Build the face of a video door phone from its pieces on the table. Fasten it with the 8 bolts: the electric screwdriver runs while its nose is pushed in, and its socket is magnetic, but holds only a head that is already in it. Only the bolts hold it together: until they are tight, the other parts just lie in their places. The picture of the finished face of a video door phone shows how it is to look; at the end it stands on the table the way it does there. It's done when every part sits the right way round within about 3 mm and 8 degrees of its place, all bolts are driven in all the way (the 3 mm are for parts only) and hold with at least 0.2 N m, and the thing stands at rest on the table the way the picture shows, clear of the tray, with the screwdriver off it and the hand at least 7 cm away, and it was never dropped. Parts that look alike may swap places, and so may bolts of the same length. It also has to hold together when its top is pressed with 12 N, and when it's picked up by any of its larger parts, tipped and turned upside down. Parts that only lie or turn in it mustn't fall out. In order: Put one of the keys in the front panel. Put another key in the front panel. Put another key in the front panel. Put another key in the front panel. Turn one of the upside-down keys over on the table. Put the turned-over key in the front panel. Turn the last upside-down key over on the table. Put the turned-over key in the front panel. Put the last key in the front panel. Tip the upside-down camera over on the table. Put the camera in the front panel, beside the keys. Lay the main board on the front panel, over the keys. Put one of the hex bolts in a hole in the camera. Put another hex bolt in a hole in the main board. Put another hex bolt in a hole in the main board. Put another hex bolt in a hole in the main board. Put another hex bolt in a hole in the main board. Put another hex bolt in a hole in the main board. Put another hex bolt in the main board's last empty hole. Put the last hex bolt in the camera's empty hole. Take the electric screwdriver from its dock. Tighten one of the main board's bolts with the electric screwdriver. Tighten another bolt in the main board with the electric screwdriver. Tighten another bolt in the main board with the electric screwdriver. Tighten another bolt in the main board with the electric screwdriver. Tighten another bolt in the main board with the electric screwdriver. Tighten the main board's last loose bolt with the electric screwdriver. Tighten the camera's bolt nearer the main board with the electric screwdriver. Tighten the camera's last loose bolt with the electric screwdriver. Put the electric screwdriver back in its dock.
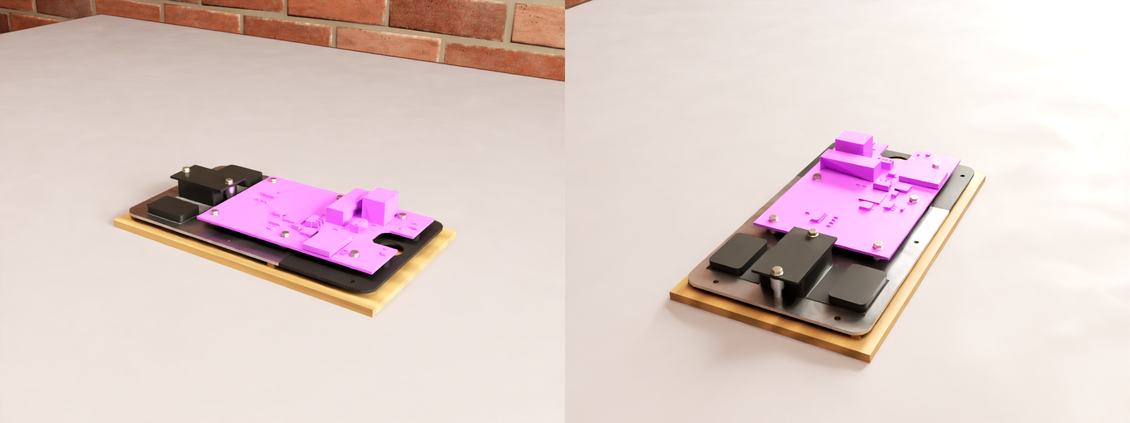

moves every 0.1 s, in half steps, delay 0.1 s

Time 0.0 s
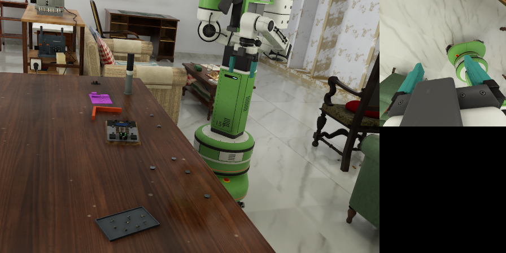C521 R572589665500600500419500558094e624562718

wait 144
B500501500
B502506500
B505514500
B509523500
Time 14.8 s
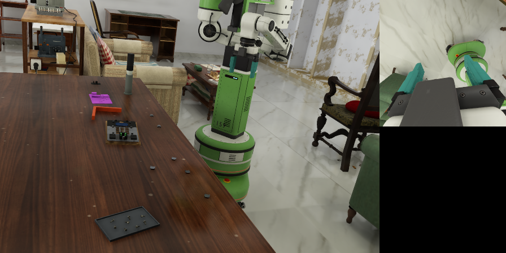C521 R573589663500600500419500558094e625562717

B512532500
B515540500
B517547500
B519553500
